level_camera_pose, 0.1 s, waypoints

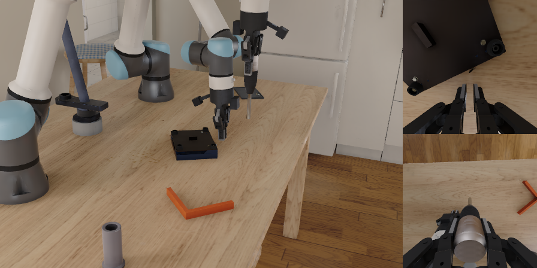R 148 355 1325, 0 100 0, -38 0 -92, 37. L 83 607 1434, 6 100 -5, 31 3 95, 11. Camera 658, 1 39 92, 100 -2 0
R537589581500600500462500408037 L521652608506600495531503595011

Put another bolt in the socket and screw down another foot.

R537589581500600500462500408028 L518656609506600495534503594011
